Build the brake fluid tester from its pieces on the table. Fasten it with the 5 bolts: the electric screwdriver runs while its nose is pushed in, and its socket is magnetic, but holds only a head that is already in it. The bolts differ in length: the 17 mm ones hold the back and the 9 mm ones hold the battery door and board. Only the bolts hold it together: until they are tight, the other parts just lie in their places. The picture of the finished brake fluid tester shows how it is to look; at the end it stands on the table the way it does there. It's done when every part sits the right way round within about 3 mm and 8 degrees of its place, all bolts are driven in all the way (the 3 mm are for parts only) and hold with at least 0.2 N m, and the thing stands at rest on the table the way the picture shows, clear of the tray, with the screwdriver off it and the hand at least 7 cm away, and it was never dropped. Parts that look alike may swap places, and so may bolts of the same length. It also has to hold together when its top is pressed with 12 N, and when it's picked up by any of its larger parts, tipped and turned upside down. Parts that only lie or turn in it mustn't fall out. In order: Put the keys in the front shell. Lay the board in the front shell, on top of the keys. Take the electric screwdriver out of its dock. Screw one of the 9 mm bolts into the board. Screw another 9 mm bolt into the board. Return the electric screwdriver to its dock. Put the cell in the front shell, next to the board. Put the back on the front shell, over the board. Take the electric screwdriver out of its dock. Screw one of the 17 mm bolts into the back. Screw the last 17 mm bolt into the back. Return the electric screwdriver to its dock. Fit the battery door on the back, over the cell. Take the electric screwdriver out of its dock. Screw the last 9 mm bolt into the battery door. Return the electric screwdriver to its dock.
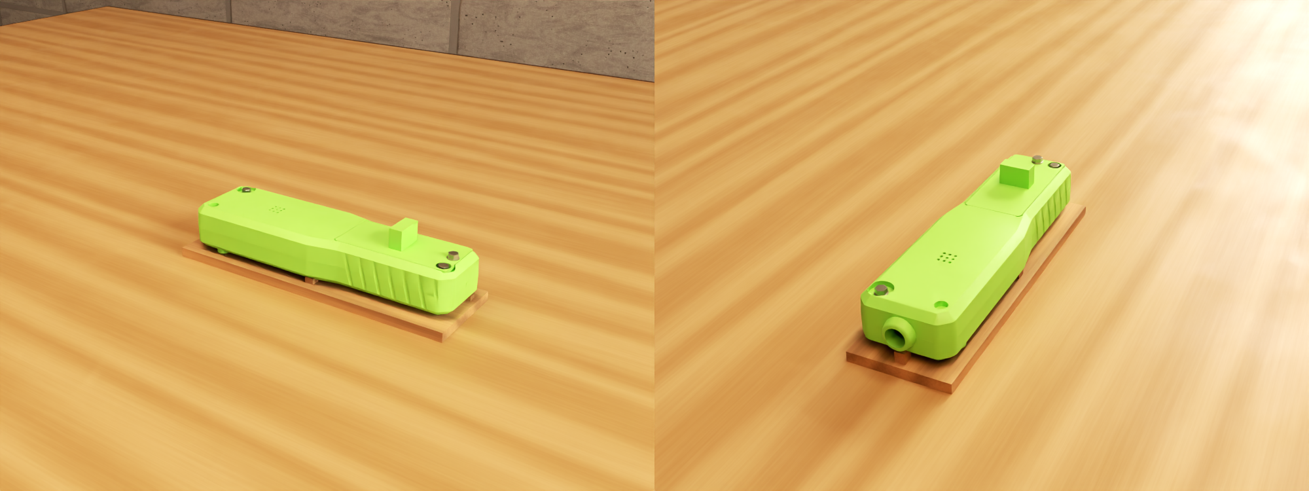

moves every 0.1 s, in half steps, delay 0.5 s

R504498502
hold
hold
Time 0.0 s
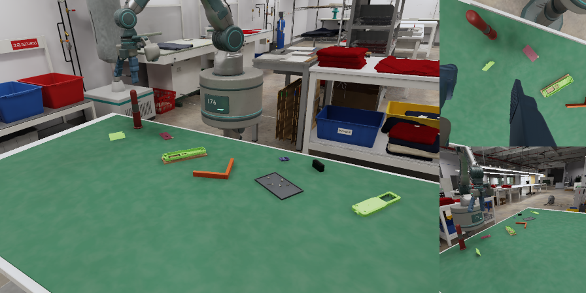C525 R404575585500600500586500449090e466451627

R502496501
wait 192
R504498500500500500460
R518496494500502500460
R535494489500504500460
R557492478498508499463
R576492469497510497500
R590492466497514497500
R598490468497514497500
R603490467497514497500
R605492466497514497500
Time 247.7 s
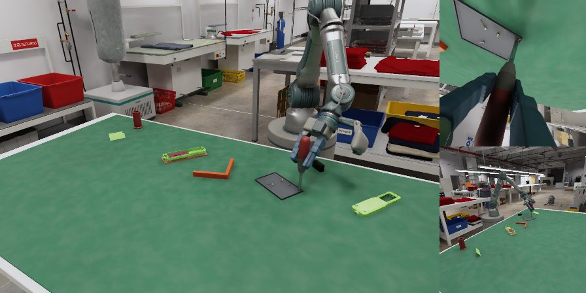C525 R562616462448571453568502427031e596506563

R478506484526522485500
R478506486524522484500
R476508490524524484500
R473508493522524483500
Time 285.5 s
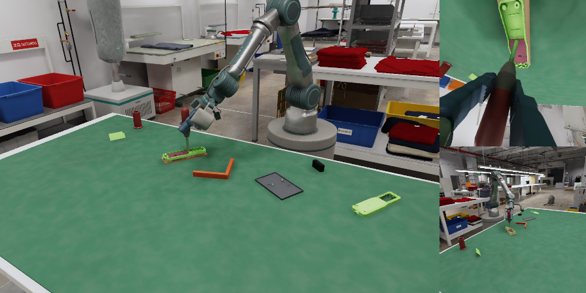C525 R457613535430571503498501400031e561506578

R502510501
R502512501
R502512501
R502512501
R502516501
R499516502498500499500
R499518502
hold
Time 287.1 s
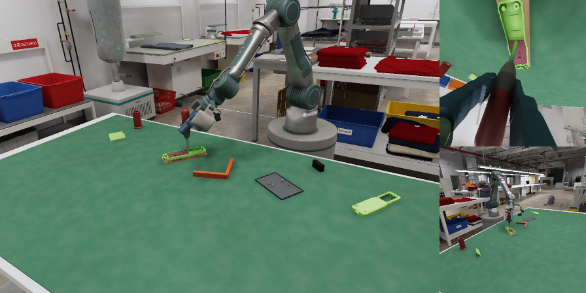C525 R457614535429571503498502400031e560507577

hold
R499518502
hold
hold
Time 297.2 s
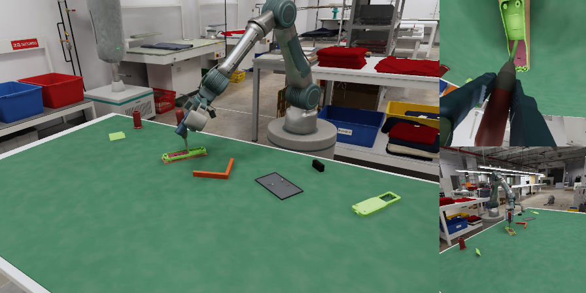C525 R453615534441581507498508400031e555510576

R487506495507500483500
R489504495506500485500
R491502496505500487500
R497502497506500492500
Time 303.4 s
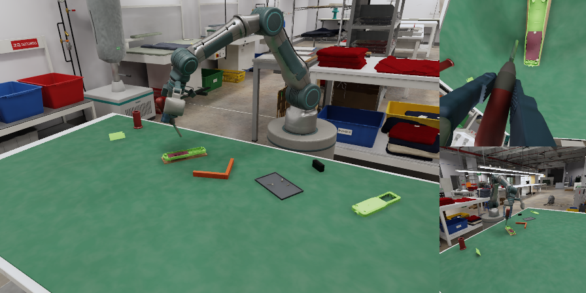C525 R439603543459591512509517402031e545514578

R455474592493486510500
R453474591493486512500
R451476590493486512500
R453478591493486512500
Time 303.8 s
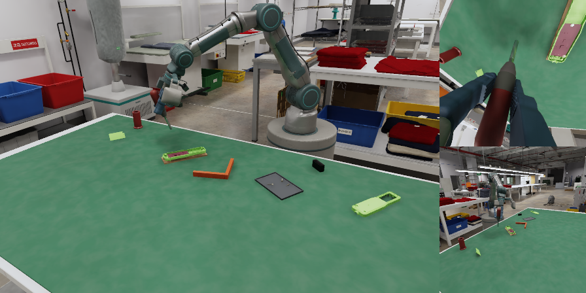C525 R429600561452588502518513402031e545512588

R453480595493486510500
R455482596492486510500
R455484596492486510500
R454484593491486511500
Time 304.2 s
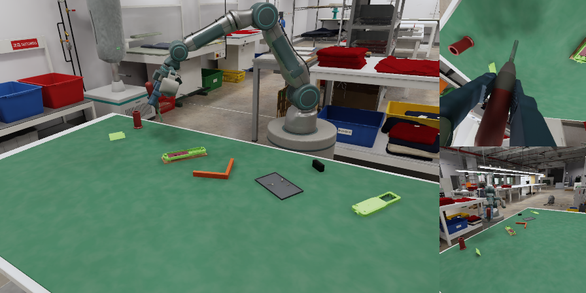C525 R419596579446584492527509404031e543511597

R450484592493486512500
R449484589492488510500
R453484585492490510500
R462486569492490508500
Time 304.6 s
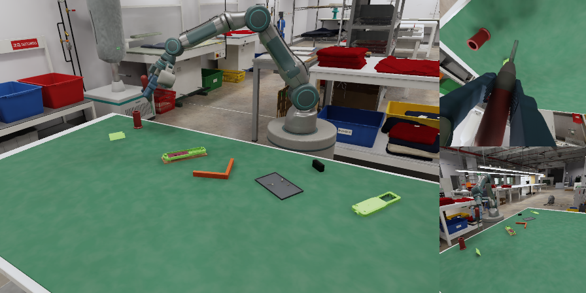C525 R409593598442579482536505407031e538515607

R474486552495492507500
R482488533
R491490520498498504500
R498492510
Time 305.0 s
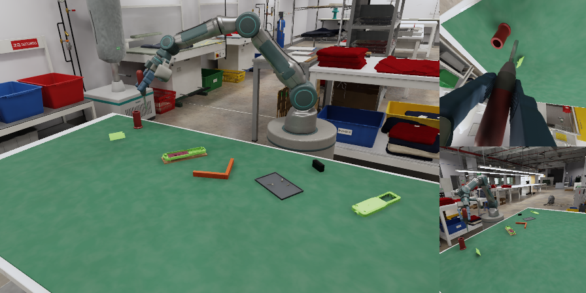C525 R398591616439574471545502411031e529522618

hold
hold
hold
hold
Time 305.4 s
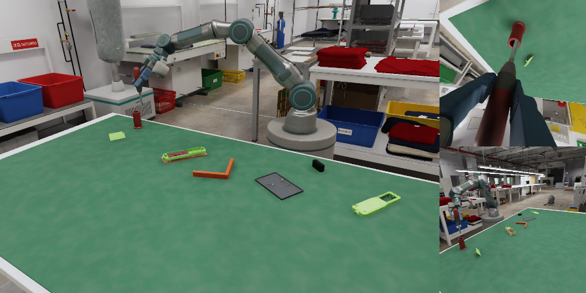C525 R393589624439571467548501412031e524528623

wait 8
R496500498
R485506494
R477514488
R474518485
R478526486499502502500
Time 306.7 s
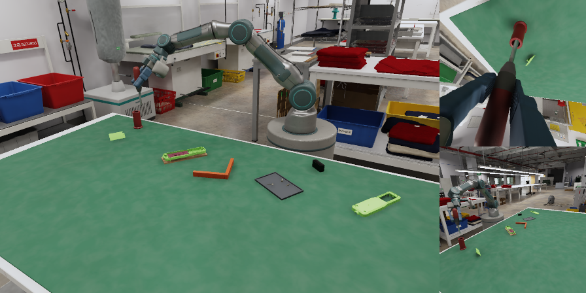C525 R393589624438571466548501413031e524528623

R482534490
R491546496
R497556501
R501558503
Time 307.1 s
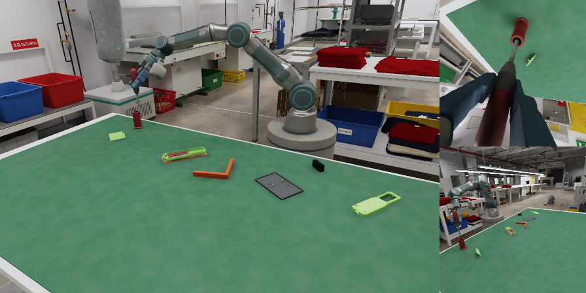C525 R388592622439571466549500413031e520532623

R503550503
R506538502
R506528502
R506518500
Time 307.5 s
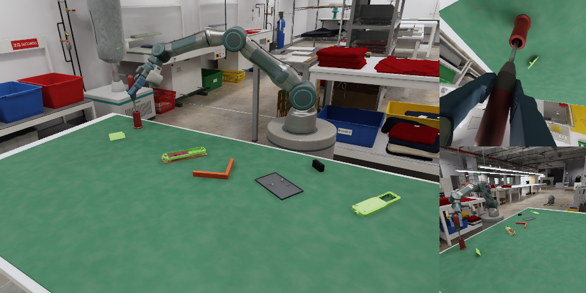C525 R385602621438571466548500412031e517536623

R506514500
R504508500
hold
hold
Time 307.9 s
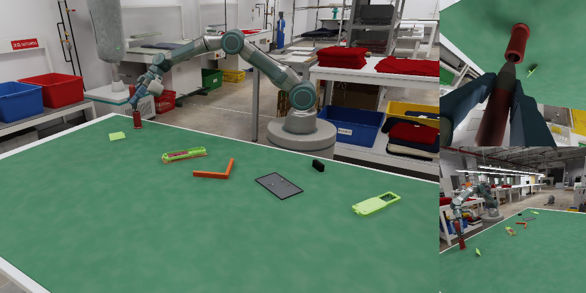C525 R385611621438571466548500412031e515539623

hold
hold
hold
hold
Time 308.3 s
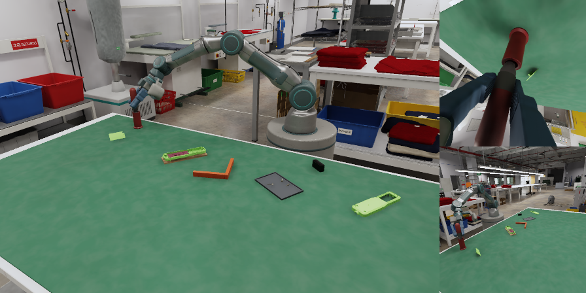C525 R386614621438571466548500412031e515539623

R504498500
R504502500
R504504500
R504502502
R504500502
R504500502
R504502502
R504502502
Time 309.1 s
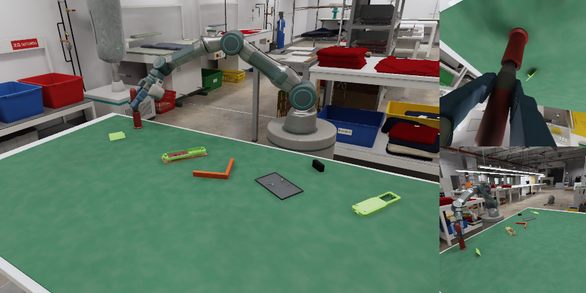C525 R386615621438571466548501412031e514539623

R502494501
hold
hold
hold
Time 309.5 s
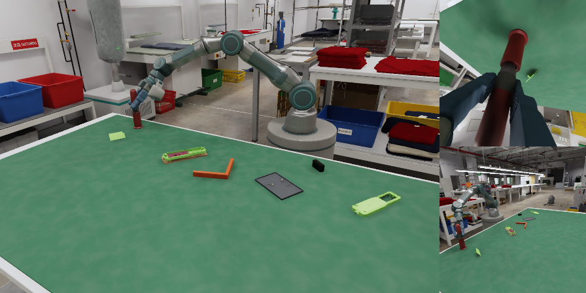C525 R386616621438571466548500412031e514540623

hold
hold
hold
R504494502502500501530
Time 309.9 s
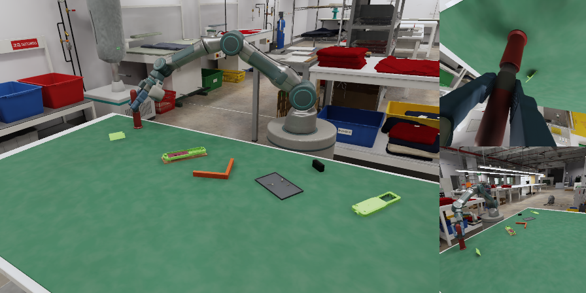C525 R386616621438571466548500412031e514540623

R502496501
hold
R502500501
R504498502
R510496502
R520492504
R534486512
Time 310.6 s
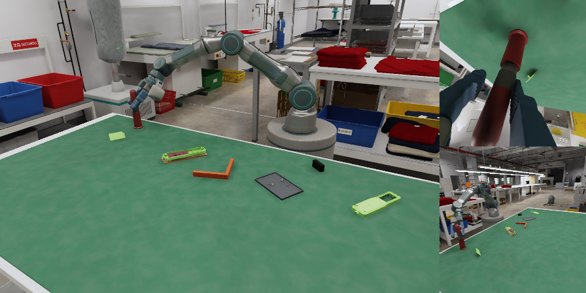C525 R386616621438571467548501412061e514540623

R550478521
R559474529
R561472535
R555478530498498499500
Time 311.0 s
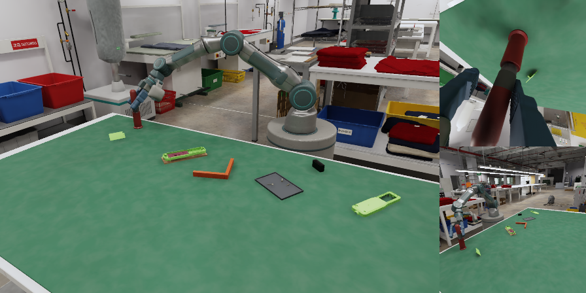C525 R387616621438571467548501412061e515538623

R545484523
R532490516
R524490510
R515492506
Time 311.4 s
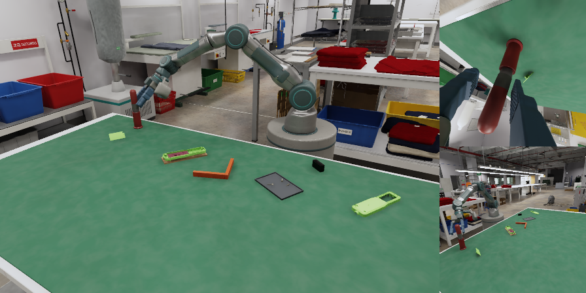C525 R396612626437571467548501412061e523529625

hold
hold
hold
hold
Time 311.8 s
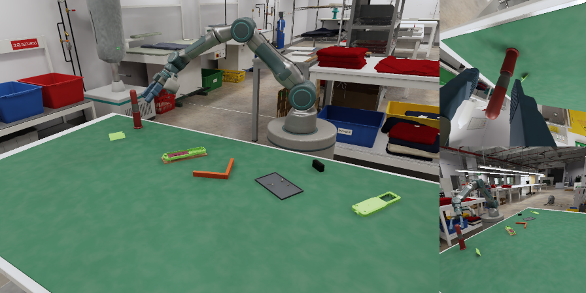C525 R404609630438570466548500412061e528525626

hold
hold
hold
hold
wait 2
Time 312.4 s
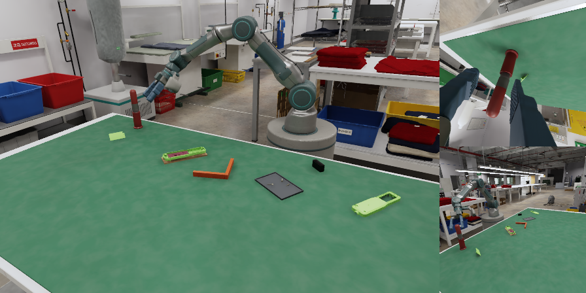C525 R405609630438571466548500412061e528525626

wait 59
R506496500500500500497
R516498494501494498500
R531498487504488495500
R552498479506480492500
R569496470507474488500
R583500463509470484500
R590500457511466485500
R593504455513464484500
R594504457513464484500
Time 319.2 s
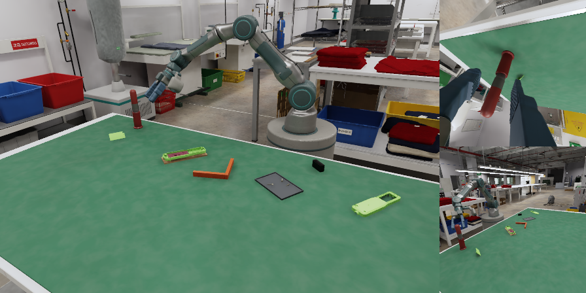C525 R411609628443573463555501416058e531523626

R597504461515464485500
R598502463514464487500
R599500461516464487500
R597498461515464489500
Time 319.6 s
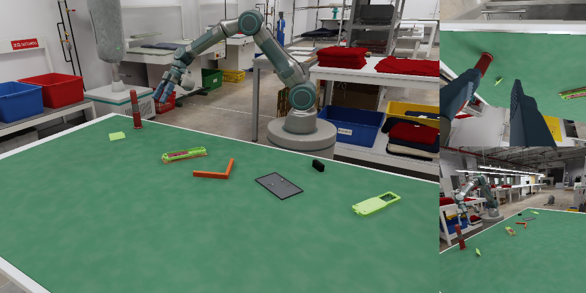C525 R428610620459581458572500431058e537517622

R594496457517464490500
R593496459517464490500
R594498457519464491500
R595498460518464493500
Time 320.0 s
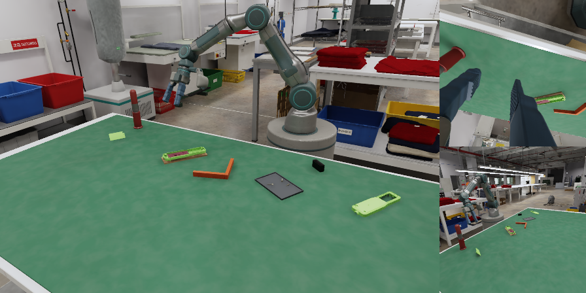C525 R447611612477588459587500450058e544512618

R593496459518464494500
R592494463518466494500
R589494464519466495500
R588496466519464497500
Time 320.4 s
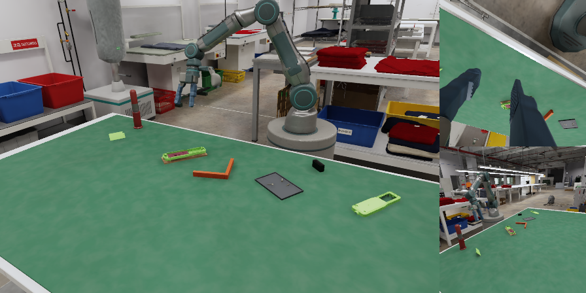C525 R465611603492594466596499473058e553506612

R588498466518464499500
R588498467518464499500
R588498466519466501500
R589498464519466501500
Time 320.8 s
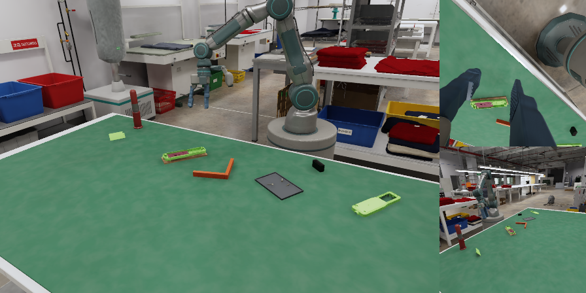C525 R483610595501598478600498497058e565501606

R591498465518466503500
R589498464518464503500
R587500463517464505500
R584500461515466506500
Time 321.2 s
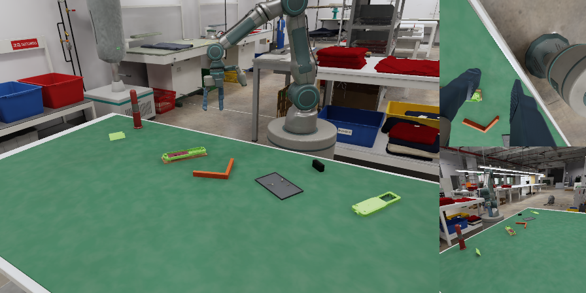C525 R501611588505600492598497522058e579498603

R585498464514466508500
R586496467514466508500
R586498465514466508500
R584502460514466508500
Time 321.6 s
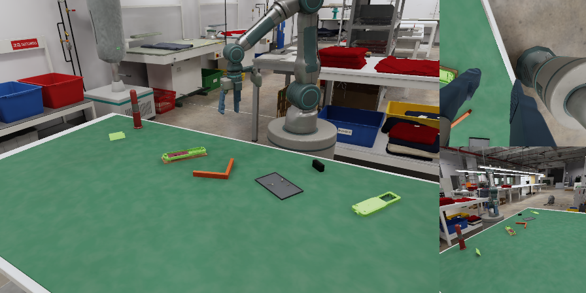C525 R518611581501600507589496545058e593497604

R582502459513466510500
R581500458512466512500
R581498456511464511500
R581498456511464511500
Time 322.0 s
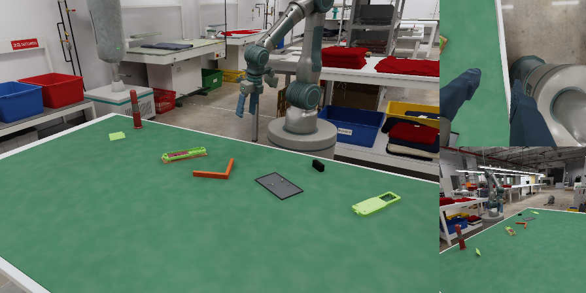C525 R535611573491598517576496564058e604497611

R581500458508466512500
R582502461508466512500
R582500461508466512500
R581496458508466512500
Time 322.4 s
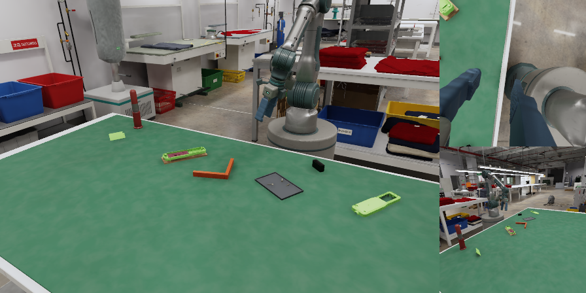C525 R552611565477595523559495581058e603498620

R580494460507466514500
R580494460505466515500
R580498460505466515500
R583502457503466514500
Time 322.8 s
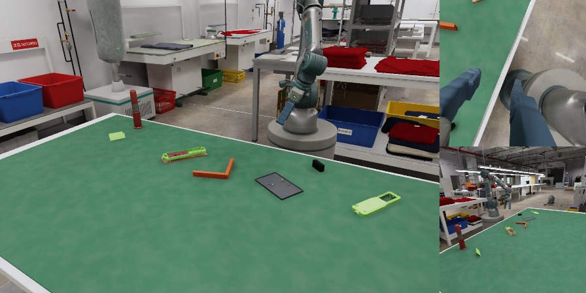C525 R568611556462590521538494592058e596498619

R584502455503466514500
R584504455502466516500
R586512456502466516500
R584524460500468515500
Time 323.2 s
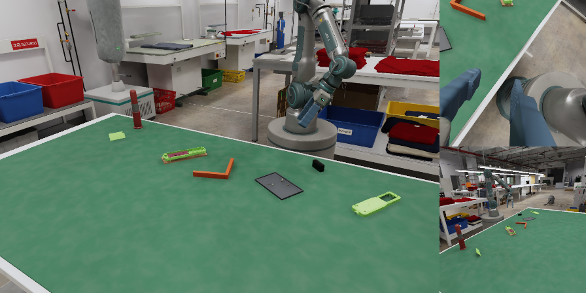C525 R583610548447583514515493599058e594497609

R574544464499472513500
R556558471498476510500
R535564480500486506500
R517556490499492502500
